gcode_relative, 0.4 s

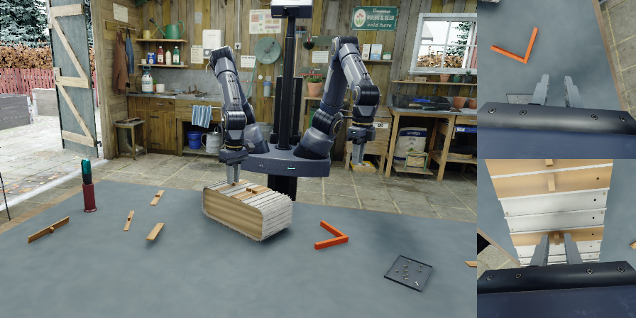R 489 -135 146, 1 0 -100, 85 -52 1, 24. L 452 299 253, -1 0 -100, -85 53 0, 24. Base. Camera 1640 137 567, -94 -21 -28, -22 97 3

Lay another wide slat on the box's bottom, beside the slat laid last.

T1 G91 G1 X-7.4 Y-32.3 Z31.3 A0.0 B0.1 C2.4 S23.8
